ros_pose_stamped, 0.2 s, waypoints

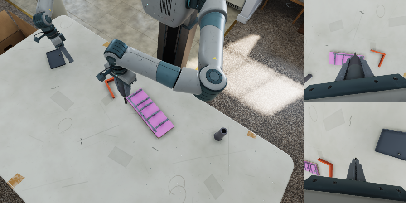R 532 -353 83, 0 38 -92, -37 -86 -36, 2. L 572 128 260, -1 0 -100, 0 -100 0, 37. Base. Camera 890 502 1056, -39 -26 -88, -60 80 3
right_pose: {position: {x: 0.5318, y: -0.3533, z: 0.0828}, orientation: {x: -0.963, y: 0.186, z: 0.035, w: 0.192}}
right_gripper: {position: 0.0015}
left_pose: {position: {x: 0.5716, y: 0.1280, z: 0.2596}, orientation: {x: 1.000, y: -0.001, z: -0.003, w: 0.000}}
left_gripper: {position: 0.0370}
base: {forward: 0.0000, left: 0.0000, turn_left: 0.000}

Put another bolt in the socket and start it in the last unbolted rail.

right_pose: {position: {x: 0.5378, y: -0.2831, z: 0.0880}, orientation: {x: -0.962, y: 0.029, z: 0.007, w: 0.271}}
right_gripper: {position: 0.0000}
left_pose: {position: {x: 0.5715, y: 0.1280, z: 0.2611}, orientation: {x: 1.000, y: -0.002, z: -0.003, w: 0.002}}
left_gripper: {position: 0.0004}
base: {forward: 0.0000, left: 0.0001, turn_left: 0.000}
